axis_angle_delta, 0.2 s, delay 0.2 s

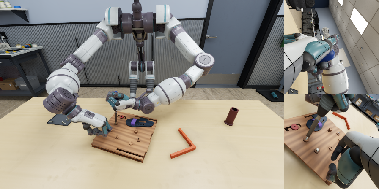R 818 -134 52, 0 -1 -100, -1 100 -1, 1, tips 24 42 133, 27 74 135, 9 54 93. L 695 -117 237, -21 -83 51, -97 25 1, 0, tips 86 -117 98, 31 -43 89, 7 -42 74. Base. Camera 1233 127 550, -85 -9 -52, -8 100 -3

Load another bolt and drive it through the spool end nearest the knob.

right position: 0.0 0.0 0.0; gripper: 0.1; index: 0.0 0.0 0.0; middle: 0.0 0.0 0.0
left position: -0.1 -0.2 -0.1; rotation: 0.91 -0.41 -0.04 0.3; thumb: -0.2 -0.1 0.1; index: 0.0 0.0 -0.7; middle: 0.0 -0.4 -0.4
base: 0.0 0.0 0.0
